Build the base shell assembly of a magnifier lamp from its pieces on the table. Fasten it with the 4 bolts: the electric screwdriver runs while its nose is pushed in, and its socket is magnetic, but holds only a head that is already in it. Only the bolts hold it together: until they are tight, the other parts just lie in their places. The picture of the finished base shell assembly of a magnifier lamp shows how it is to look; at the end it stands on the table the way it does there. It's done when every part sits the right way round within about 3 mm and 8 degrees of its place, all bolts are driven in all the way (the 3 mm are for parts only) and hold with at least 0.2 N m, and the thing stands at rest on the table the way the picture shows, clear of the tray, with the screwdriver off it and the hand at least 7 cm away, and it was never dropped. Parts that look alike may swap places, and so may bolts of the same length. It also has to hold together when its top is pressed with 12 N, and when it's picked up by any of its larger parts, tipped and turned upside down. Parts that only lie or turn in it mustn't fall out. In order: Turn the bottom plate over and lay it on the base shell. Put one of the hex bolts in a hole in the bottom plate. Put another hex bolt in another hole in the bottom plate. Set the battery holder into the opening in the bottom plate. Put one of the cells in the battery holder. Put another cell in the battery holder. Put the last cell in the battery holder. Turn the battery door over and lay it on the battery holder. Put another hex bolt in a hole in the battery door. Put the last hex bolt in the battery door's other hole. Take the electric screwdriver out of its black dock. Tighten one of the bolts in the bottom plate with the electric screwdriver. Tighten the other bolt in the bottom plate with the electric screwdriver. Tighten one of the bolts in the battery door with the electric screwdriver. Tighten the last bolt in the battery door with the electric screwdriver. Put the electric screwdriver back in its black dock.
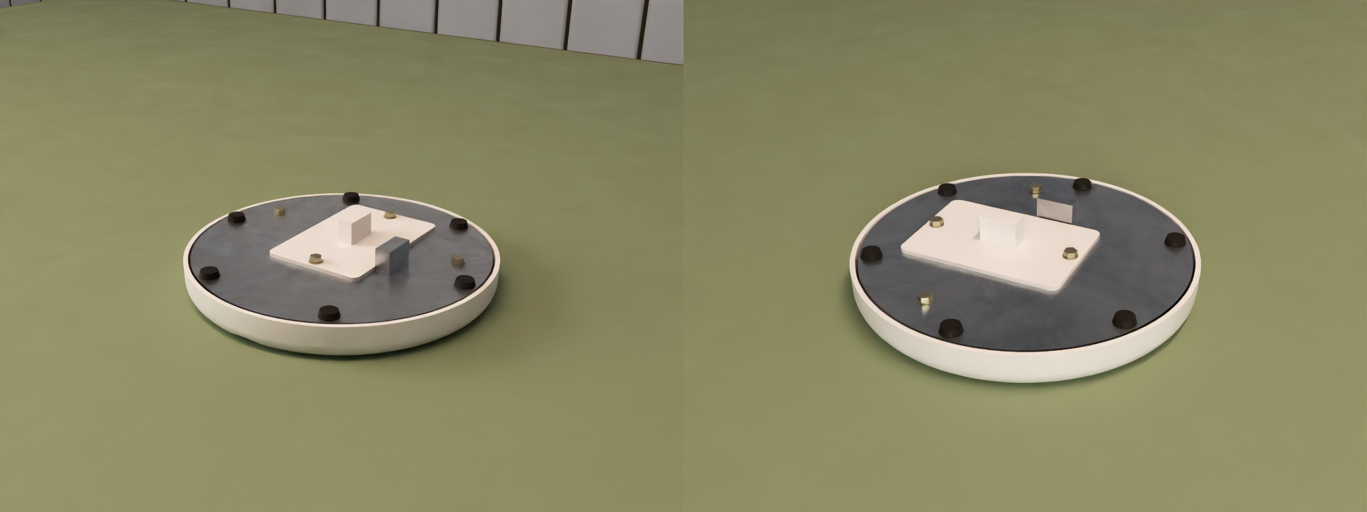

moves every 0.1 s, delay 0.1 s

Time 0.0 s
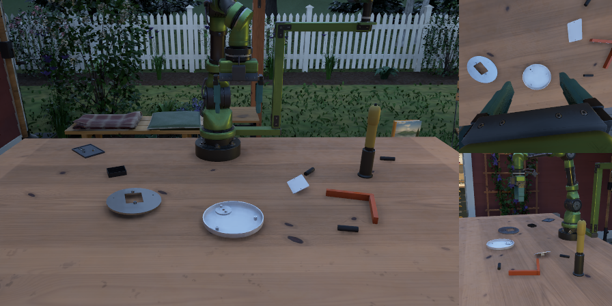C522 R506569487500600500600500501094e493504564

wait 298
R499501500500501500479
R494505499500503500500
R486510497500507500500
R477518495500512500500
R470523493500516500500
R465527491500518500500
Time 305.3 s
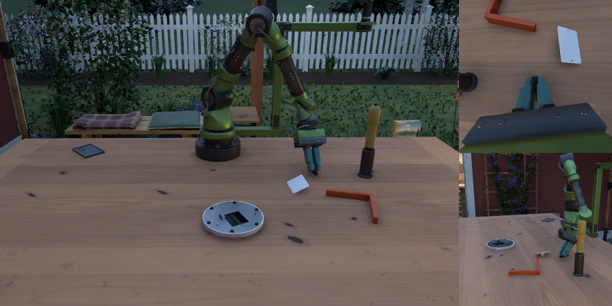C522 R570631528511583445402500480013e523516549

R501502500
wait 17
R500500500500500500517
hold
hold
hold
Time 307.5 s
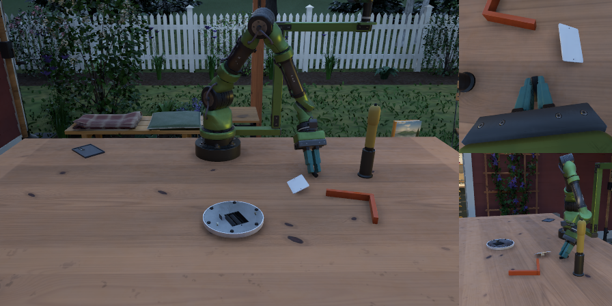C522 R570632528511583445402500480013e525518548

hold
hold
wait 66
R500496500
R500488501500501500500
R499482500502507498536
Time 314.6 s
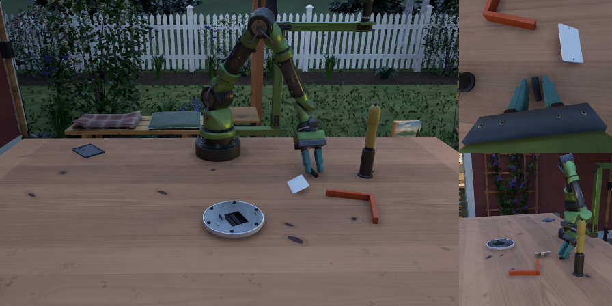C522 R570631528511583445402500480030e524517549

R497483499505516496500
R496486499509524494500
R496488500511530492500
R496490500511533491500
R497494501512534491500
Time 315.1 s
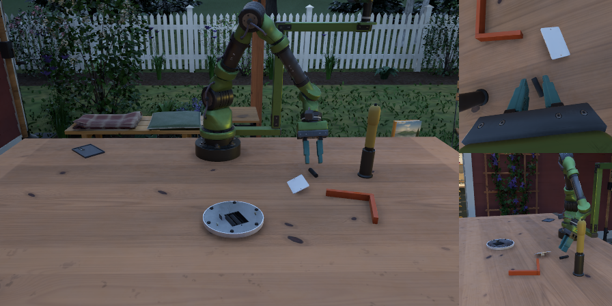C522 R569624528503587451401508507030e517513551

R498498503512535492500
R499501503513535492500
R500502503513534491500
R502503503513534491500
R503504504512532492500
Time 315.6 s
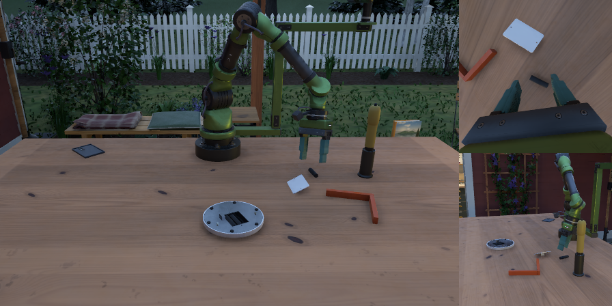C522 R568622529494597477432513572067e514514546

R503504504512529493500
R503505503510524494500e494506486
R503510502508518496500
R502513501505511498500
R501513500502505499500
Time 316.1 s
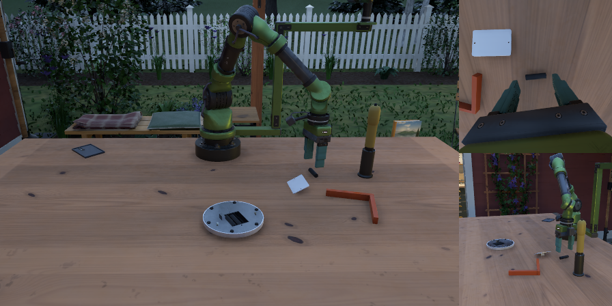C522 R569625531499600498476501597066e512516540

R500509500
R500505500
hold
hold
hold
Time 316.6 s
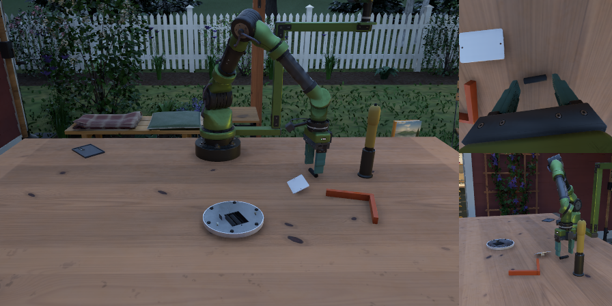C522 R570629531500600500480500598066e513518537

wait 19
R500502500
R500506500
R500508500
R500507500
R500504500
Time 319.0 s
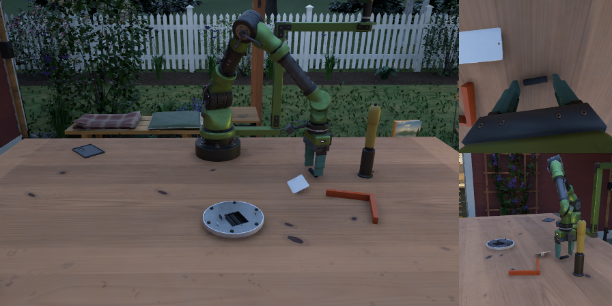C522 R570631531500600500480500598066e514519537

R500502500500501500500
hold
R500500500500500500495
hold
hold
hold
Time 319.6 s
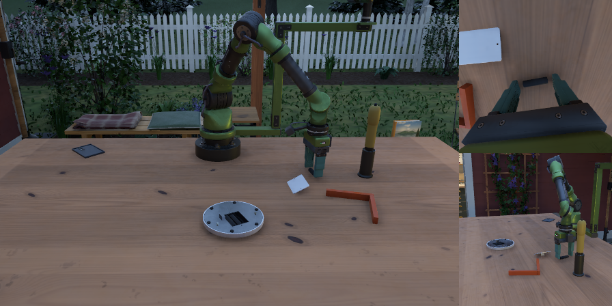C522 R570632531500600500480500598066e515520536

R500500500500500500495
hold
R500500500500500500495
hold
R500500500500500500495
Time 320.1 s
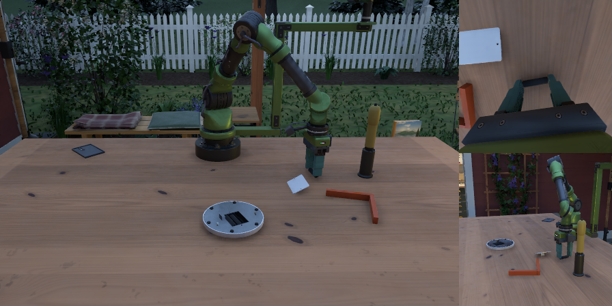C522 R570632531500600500480500598051e515520536

hold
R500500500500500500495
hold
R500500500500500500495
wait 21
R500498500
R499491499
R497483497
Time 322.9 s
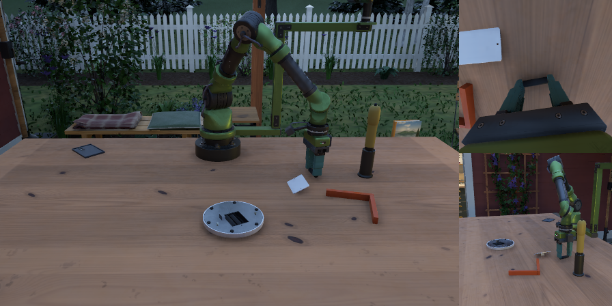C522 R570632531500600500480500598048e515520536

R490480489500499500500
R482481480501498500500
R474484470501497501500
R469487464501496502500
R467492461500496501500
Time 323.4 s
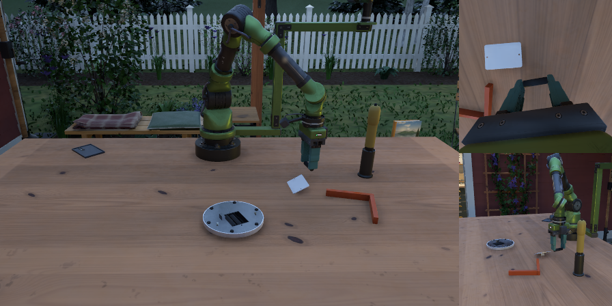C522 R562623522500600501478499597048e505515539

R466495460500496501500
R465497460501496501500
R465499460501496501500
R466500460501496501500
R466500460501496501500
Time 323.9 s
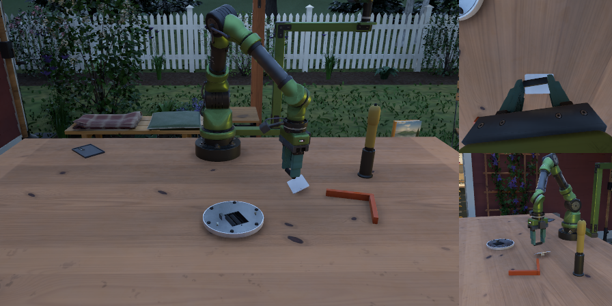C522 R544620501498600502470497596048e494516535

R466500460501496501500
R466499460501496501500
R466499460501495500500
R465500460501496500500
R466501461501496500500
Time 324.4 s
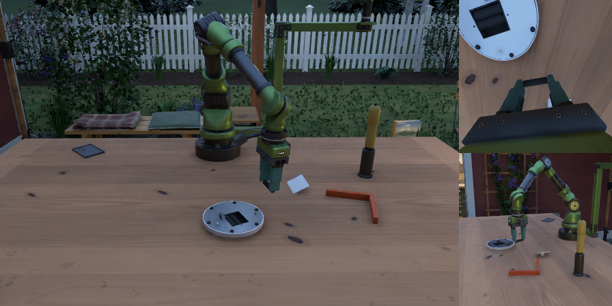C522 R526619480497600505463494593048e486521528

R468502463501496500500
R473503468501497500500
R478504473501497500500
R485509482
R490514489500499500500
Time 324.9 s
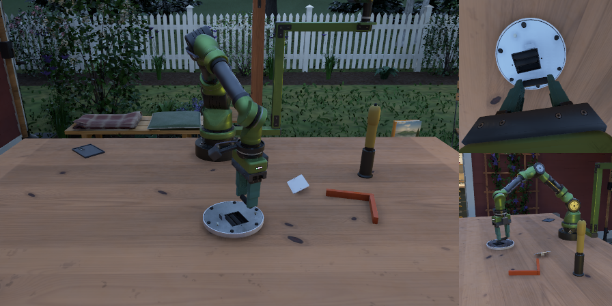C522 R511620463496600507458492590048e481529520

R495514495
R499511499
R500507500
hold
hold
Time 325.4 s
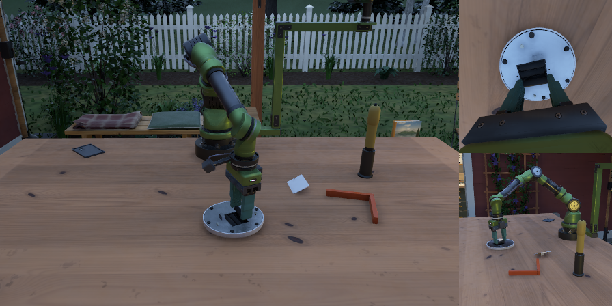C522 R508627459496600507456492589048e480533517

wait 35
R501501500
R501502500
R500502500
R500502500
R500503500
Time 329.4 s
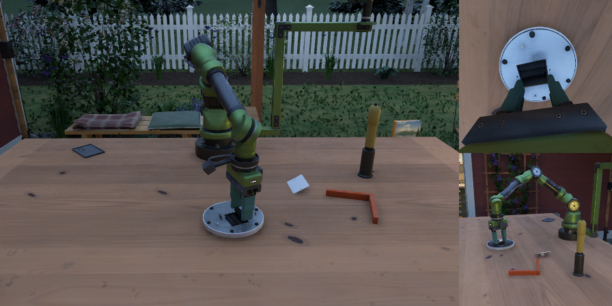C522 R508627459496600507456492590048e480534516

R500503500
R500503500
hold
R500502500
hold
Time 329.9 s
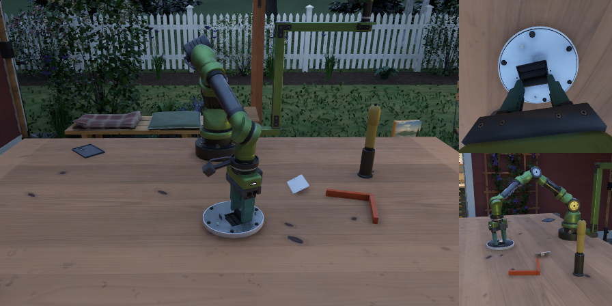C522 R508629459496600507456492590048e480534516

hold
hold
hold
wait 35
R500500500501500500500
hold
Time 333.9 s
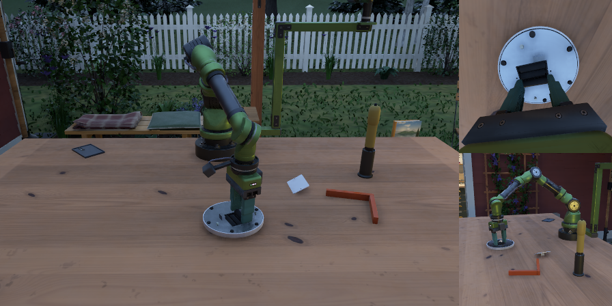C522 R508629459496600507456492590048e480535516

R500500500500500500500
R500500500498500499500e494499502
R500501500496500498500
R500501500496500498500
R500502500496500498500
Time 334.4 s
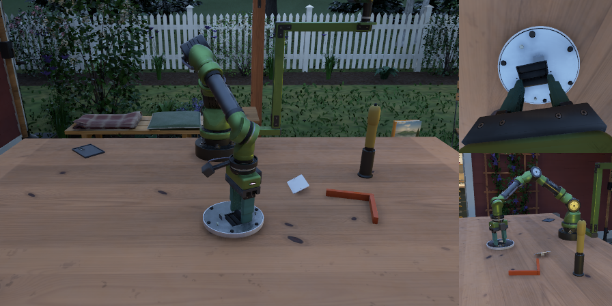C522 R508629459498600504456496590048e478534516

R500503500497500498500
R501503500498500499500
hold
hold
hold
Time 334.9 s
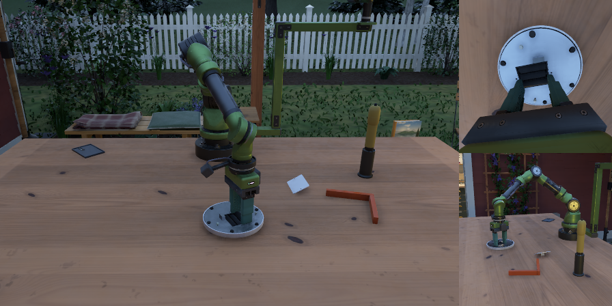C522 R508630459500600500456500590048e477533518

hold
hold
hold
hold
hold
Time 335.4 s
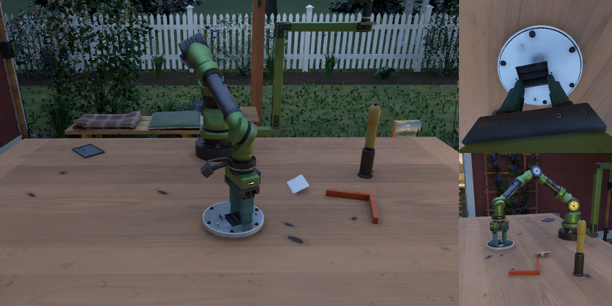C522 R508630459500600500456500590048e477533518

hold
hold
hold
hold
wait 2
R500500500
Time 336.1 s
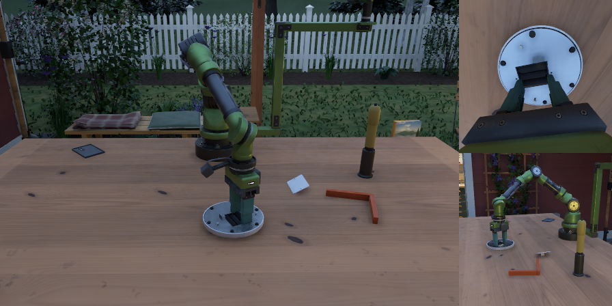C522 R508630459500600500456500590048e477533518

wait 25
R500500500500500500514
R500500500500500500507
hold
hold
R500500500500500500495
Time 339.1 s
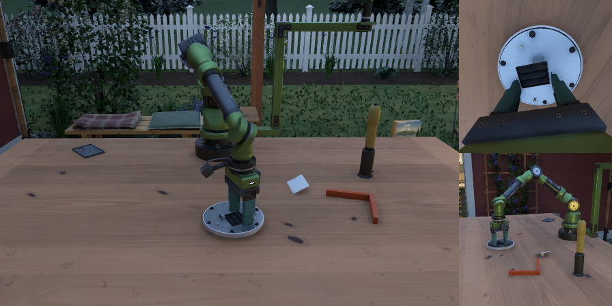C522 R508630459500600500456500590060e477533518

hold
hold
hold
hold
hold
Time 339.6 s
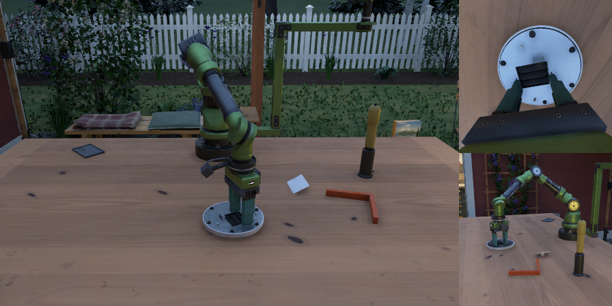C522 R508630459500600500456500590057e477533518

hold
hold
hold
R500500500500500500503
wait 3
R500500500500500500495
hold
hold
R500500500500500500505
hold
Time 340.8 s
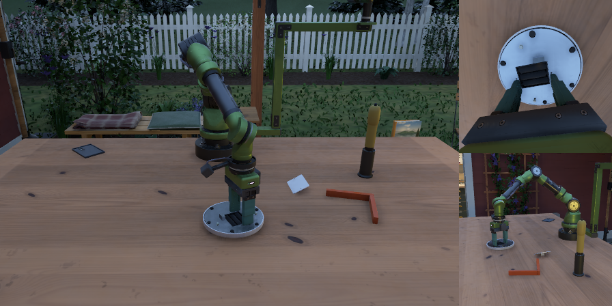C522 R508630459500600500456500590055e477533518

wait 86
R500498500
R500492500
R501485501500501500500
R502482502500503500500
R504483505500508500539
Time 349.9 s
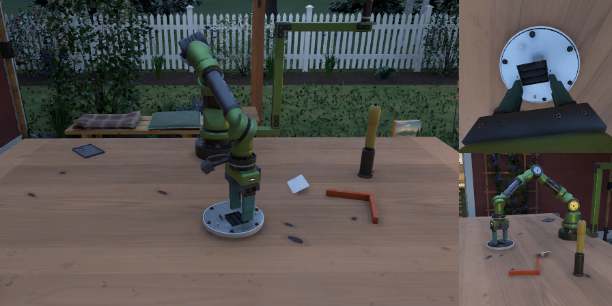C522 R508627459500600500456500590055e477532519

R508488509501517501500
R513492514501525502500
R516495517501531502500
R518496519501534502500
R518498519500536502500
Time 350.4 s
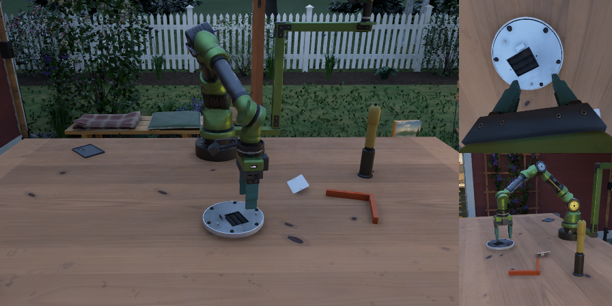C522 R512621463498600501484499599065e482526523

R518499519500536502500
R518499519500537502500
R518499518500537502500
R518499517499536502500
R518500518499536502500
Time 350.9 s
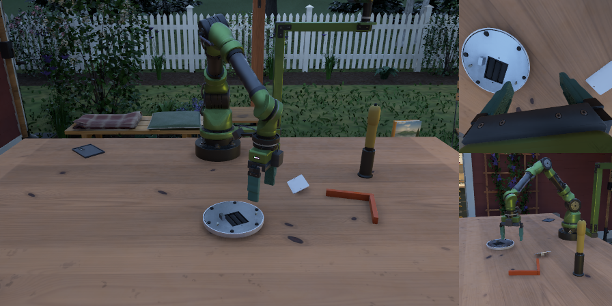C522 R523620474496600503554500584094e491521528

R518500518499536501500
R518500517499536501500
R517500517498537502500e511495509
R518500517498537502500
R518500517498536501500
